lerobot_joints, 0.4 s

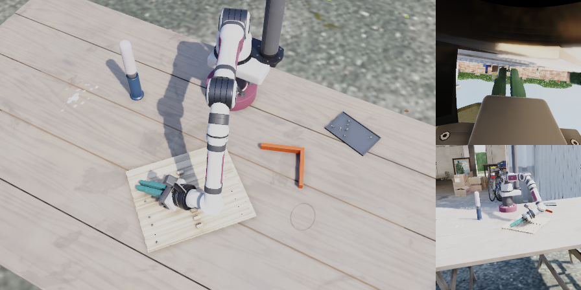R joints -20 76 70 -91 98 -62, 453 -60 25, 1 -92 -39, 100 2 -1, 6. Camera 862 392 1091, -49 -25 -83, -46 89 0
{"j1.pos": -19.9, "j2.pos": 75.7, "j3.pos": 70.5, "j4.pos": -91.2, "j5.pos": 97.5, "j6.pos": -62.4, "grip.pos": 8}

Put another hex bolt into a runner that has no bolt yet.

{"j1.pos": -19.9, "j2.pos": 76.1, "j3.pos": 70.2, "j4.pos": -91.2, "j5.pos": 97.5, "j6.pos": -62.3, "grip.pos": 26}
